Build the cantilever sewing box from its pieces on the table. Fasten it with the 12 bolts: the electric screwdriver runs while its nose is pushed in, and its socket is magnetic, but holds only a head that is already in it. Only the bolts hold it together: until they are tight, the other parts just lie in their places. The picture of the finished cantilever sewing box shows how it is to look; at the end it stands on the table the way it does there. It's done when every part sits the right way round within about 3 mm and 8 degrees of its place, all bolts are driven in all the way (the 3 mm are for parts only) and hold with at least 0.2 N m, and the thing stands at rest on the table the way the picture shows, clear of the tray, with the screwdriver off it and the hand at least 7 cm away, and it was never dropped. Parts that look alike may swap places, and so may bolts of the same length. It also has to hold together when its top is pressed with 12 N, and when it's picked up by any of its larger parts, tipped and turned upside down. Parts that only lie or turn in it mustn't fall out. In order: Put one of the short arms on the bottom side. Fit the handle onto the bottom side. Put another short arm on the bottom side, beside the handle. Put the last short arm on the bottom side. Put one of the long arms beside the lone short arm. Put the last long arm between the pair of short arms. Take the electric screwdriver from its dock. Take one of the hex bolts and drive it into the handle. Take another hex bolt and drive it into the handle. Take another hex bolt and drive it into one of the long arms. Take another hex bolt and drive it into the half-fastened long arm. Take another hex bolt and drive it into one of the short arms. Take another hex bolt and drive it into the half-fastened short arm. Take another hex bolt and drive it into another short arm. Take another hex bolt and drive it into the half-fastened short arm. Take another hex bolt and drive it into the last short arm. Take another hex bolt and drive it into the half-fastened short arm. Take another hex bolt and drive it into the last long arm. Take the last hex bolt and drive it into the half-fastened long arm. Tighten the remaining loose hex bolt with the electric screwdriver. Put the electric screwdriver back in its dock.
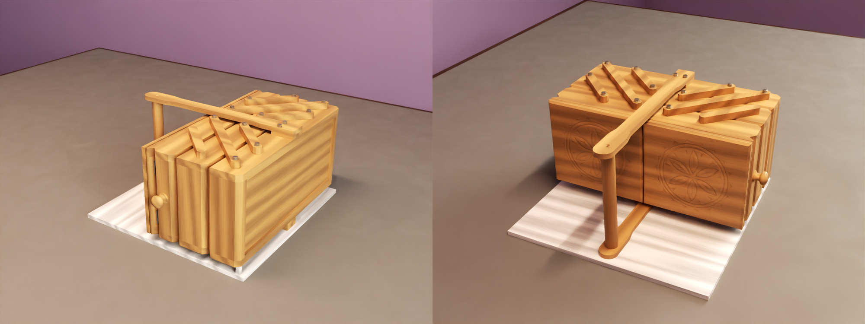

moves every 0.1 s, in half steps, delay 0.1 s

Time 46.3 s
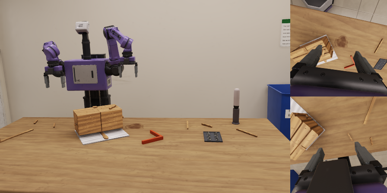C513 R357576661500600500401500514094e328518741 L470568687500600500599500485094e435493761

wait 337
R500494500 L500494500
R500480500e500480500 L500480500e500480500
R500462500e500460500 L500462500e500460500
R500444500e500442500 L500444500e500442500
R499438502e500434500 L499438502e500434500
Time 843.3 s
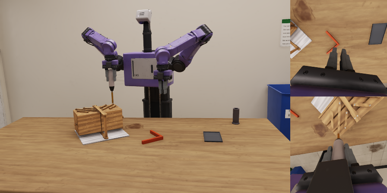C513 R442571675500600500401500514035e399497745 L522584622500600500591500459014e588503666

hold
hold
hold
hold
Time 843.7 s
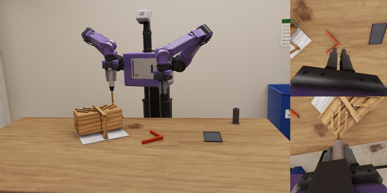C513 R442571675500600500401500514035e399497745 L522584622500600500591500459014e588503666

hold
hold
hold
R499506502
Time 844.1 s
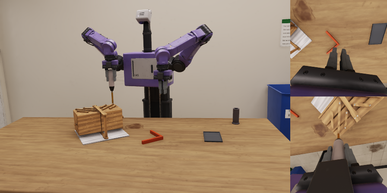C513 R442571675500600500401500514035e399497745 L522584622500600500591500459014e588503666

R499508502
hold
R500508500
hold
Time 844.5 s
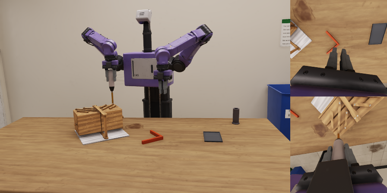C513 R442572675500600499401500514035e399497745 L522584622500600500591500459014e588503666

hold
hold
hold
hold
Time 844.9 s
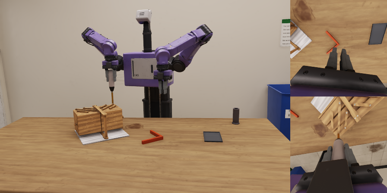C513 R443572675500600500401500514035e399497745 L522584622500600500591500459014e588503666

hold
hold
R500508500
hold
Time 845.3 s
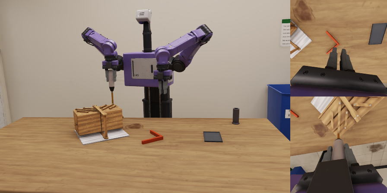C513 R442572675500600499401500514035e399497745 L522584622500600500591500459014e588503666

hold
hold
hold
hold
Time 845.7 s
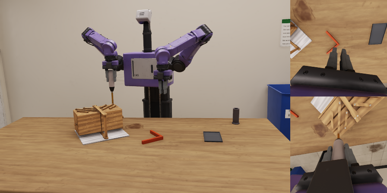C513 R443572675500600500401500514035e399497745 L522584622500600500591500459014e588503666

R499506502
hold
hold
hold
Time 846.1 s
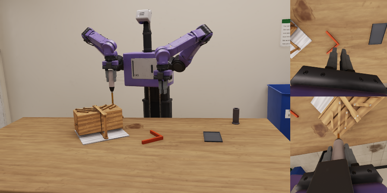C513 R443572675500600499401500514035e399497745 L522584622500600500591500459014e588503666

R500506500
hold
R500508500
hold
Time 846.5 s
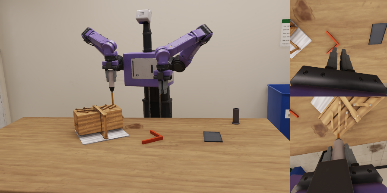C513 R443572675500600499401500514035e399497745 L522584622500600500591500459014e588503666

hold
hold
hold
hold
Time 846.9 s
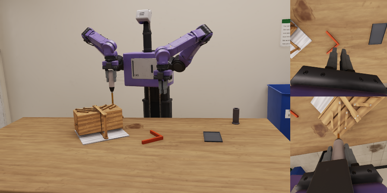C513 R443573675500600499401500514035e399497745 L522584622500600500591500459014e588503666

hold
hold
hold
hold
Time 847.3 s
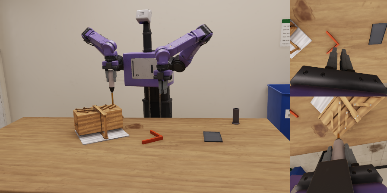C513 R443573675500600499401500514035e399497745 L522584622500600500591500459014e588503666

R499508502
hold
hold
hold
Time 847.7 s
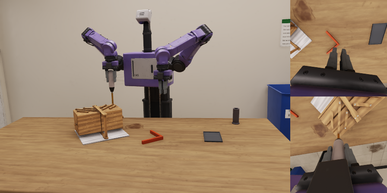C513 R442573675500600499401500514035e399497745 L522584622500600500591500459014e588503666

hold
hold
hold
hold
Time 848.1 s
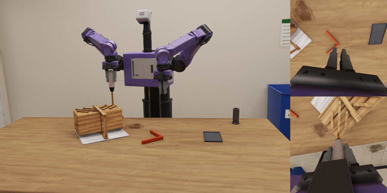C513 R442573675500600499401500514035e399497745 L522584622500600500591500459014e588503666

hold
hold
hold
hold
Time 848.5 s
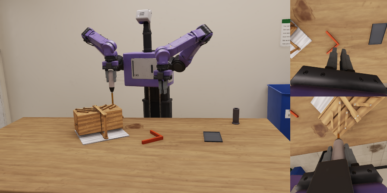C513 R442573675500600499401500514035e399497745 L522584622500600500591500459014e588503666

hold
hold
hold
hold
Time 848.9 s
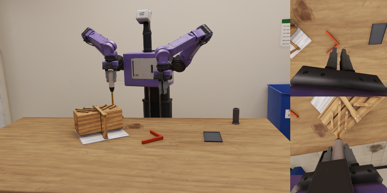C513 R442573675500600499401500514035e399497745 L522584622500600500591500459014e588503666

hold
hold
hold
hold
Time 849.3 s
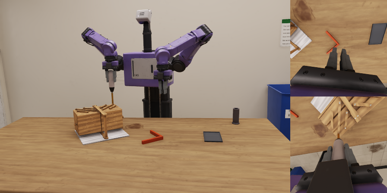C513 R442573675500600499401500514035e399497745 L522584622500600500591500459014e588503666

hold
hold
hold
R500498500
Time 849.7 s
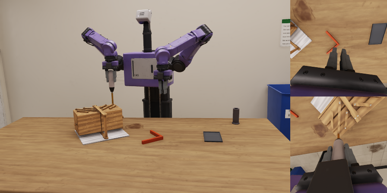C513 R442573675500600499401500514035e399497745 L522584622500600500591500459014e588503666

R500484500e497502501
R497478494
R493478485
R484476459
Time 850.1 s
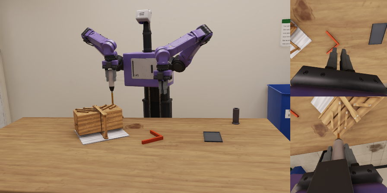C513 R442571675500600500401500514035e399497745 L522584621500600500591500459014e588503666

R474478431
R465480406
R459484388e519518428
R457486383
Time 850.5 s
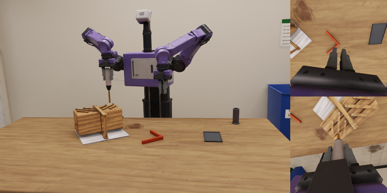C513 R437568662500600500401500514035e402498737 L522584622500600500591500459014e588503666

R458488386
R465490406
R475492429
R485494457
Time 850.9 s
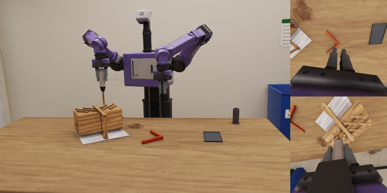C513 R432566647500600501401500514035e405501727 L522584621500600500591500459014e588503666

R492496477
hold
hold
hold
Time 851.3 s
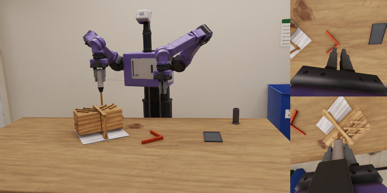C513 R430566643500600500401500514035e407503723 L522584622500600500591500459014e588503666

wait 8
R501498503
R502502505
R501506510
R501508510
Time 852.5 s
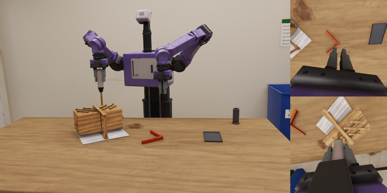C513 R430567643500600500401500514035e407503723 L522584622500600500591500459014e588503666

R501510507e490506501
R501512503
R500514500
R500514500
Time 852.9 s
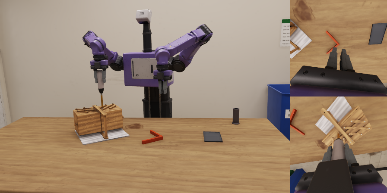C513 R430569644500600500401500514035e405503724 L522584622500600500591500459014e588503666

R499512502
R501508503
hold
hold
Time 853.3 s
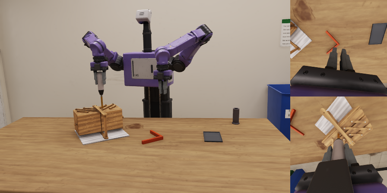C513 R430571644500600500401500514035e405504723 L522584622500600500591500459014e588503666

hold
hold
hold
hold
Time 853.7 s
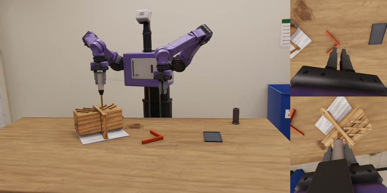C513 R430571644500600500401500514035e405504723 L522584622500600500591500459014e588503666

hold
hold
R500506500
R500510500
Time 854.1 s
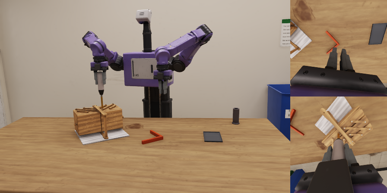C513 R430571644500600500401500514035e405504723 L522584622500600500591500459014e588503666

R500514500
R500514500
R500514500
hold
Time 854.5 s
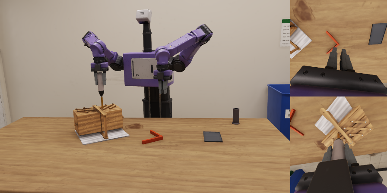C513 R430572644500600499401500514035e405504723 L522584622500600500591500459014e588503666

hold
R500508500
hold
hold
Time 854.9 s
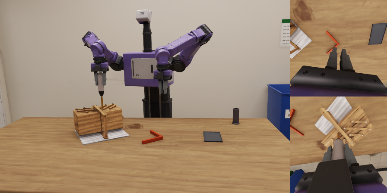C513 R430572644500600499401500514035e405504723 L522584622500600500591500459014e588503666

hold
hold
R498508499
hold
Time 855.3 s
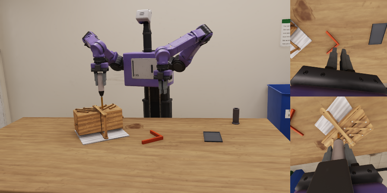C513 R430572644500600499401500514035e405504723 L522584622500600500591500459014e588503666

hold
R500508500
hold
hold
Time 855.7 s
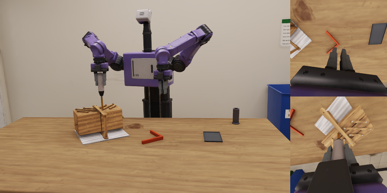C513 R430572644500600499401500514035e405504723 L522584622500600500591500459014e588503666

hold
hold
hold
R500508500
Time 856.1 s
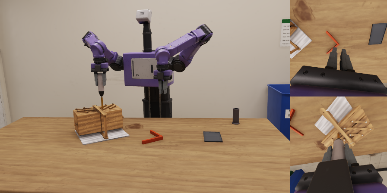C513 R430573644500600499401500514035e405504723 L522584622500600500591500459014e588503666

hold
hold
hold
R498508499
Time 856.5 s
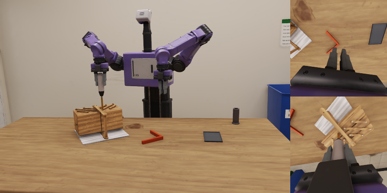C513 R430573644500600499401500514035e405504723 L522584622500600500591500459014e588503666

hold
hold
hold
hold
